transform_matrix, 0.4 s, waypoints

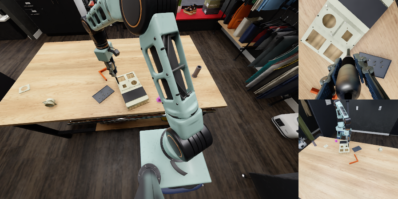R 504 321 939, 0 -1 -100, -97 26 0, 31. Base. Camera -13 129 1428, 50 -5 -87, -9 -100 0
matrix: -0.256 -0.967 0.000 0.504 -0.967 0.256 -0.012 0.321 0.012 -0.003 -1.000 0.939; gripper: 0.031
base: 0.000 0.000 0.000

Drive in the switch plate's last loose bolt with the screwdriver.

matrix: -0.258 -0.966 0.001 0.504 -0.966 0.258 -0.012 0.320 0.012 -0.004 -1.000 0.938; gripper: 0.019
